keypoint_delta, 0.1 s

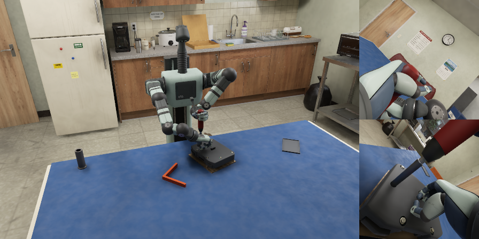R 123 789 1225, 23 97 7, 94 -24 26, 0, tips 15 30 90, 16 49 92, 5 37 62, -8 34 55. L 75 596 1243, -50 -22 -84, -87 13 48, 7, tips 15 -18 105, 15 -36 101, 5 -39 70, -9 -35 67. Base. Camera 1615, -1 44 90, 100 3 0

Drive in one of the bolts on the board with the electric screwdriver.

R500500500504499501496501498t500500500i500500500m500500499r500500500 L500503500505500498495502503t497485498i503512493m501502491r500502488 B500500500
